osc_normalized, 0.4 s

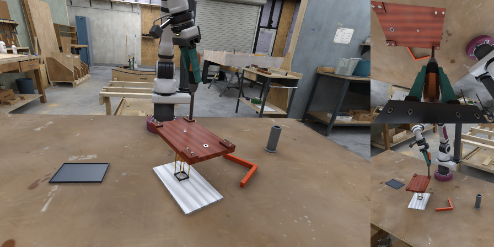R 328 68 314, -14 33 -93, -93 -37 1, 29. Camera 910 -54 407, -91 16 -38, 15 99 7

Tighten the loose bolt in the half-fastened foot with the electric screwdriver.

[-0.014, 0.007, 0.016, 0.000, 0.000, 0.000, 0.99]
